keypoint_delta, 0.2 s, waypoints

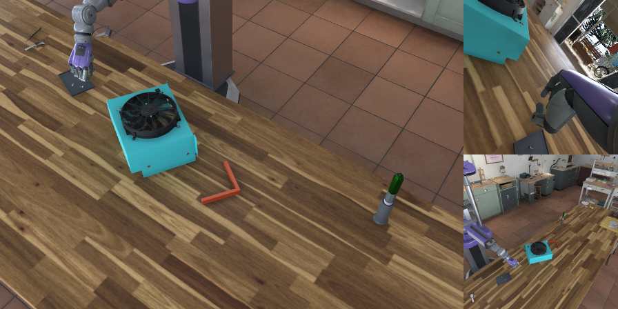R -528 1235 1378, -2 100 -2, -14 -2 -99, 1, tips 17 33 103, 18 63 105, 6 36 86, -9 32 78, -18 32 70. Base. Camera 1344, 0 77 63, 100 0 0

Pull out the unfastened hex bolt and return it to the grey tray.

R525481465502500500504499491t500500500i500500500m500500500r500500499l500500501 B500500500
